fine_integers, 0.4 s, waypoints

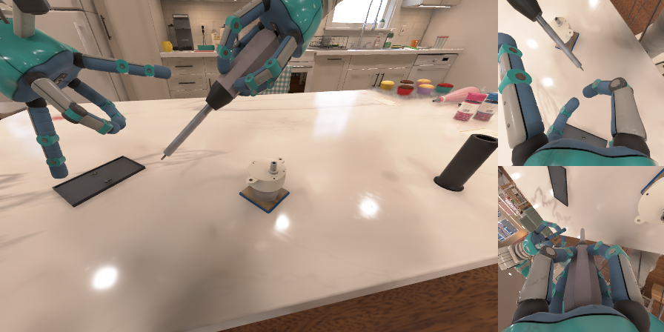R 432 -12 219, -20 74 -64, -90 -39 -17, 25, tips 0 -17 122, 20 0 122, 0 21 122, -18 0 122. L 408 147 160, 0 -60 -80, -95 -26 19, 13, tips 0 13 111, 96 0 109, 0 -13 111, -96 0 108. Base. Head -5 35. Camera 165 -8 260, 82 -7 -58, -8 -100 0
43232,-1153,21873,-20703,12426,8123,2469,0,-1685,12218,1997,0,12232,0,2125,12181,-1809,0,12220,40764,14658,16006,20969,-14955,5003,1258,0,1295,11115,9624,0,10857,0,-1303,11132,-9634,0,10847,0,0,0,-849,6117

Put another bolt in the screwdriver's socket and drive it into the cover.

43691,-1728,22944,-22568,12136,6321,982,200,1214,10118,-2203,-200,8533,600,-1676,9081,1791,-300,9219,41945,16448,15423,24518,-8869,2529,1280,0,1306,11115,9529,0,10889,0,-1319,11129,-9647,0,10858,-1,1,0,-822,6117
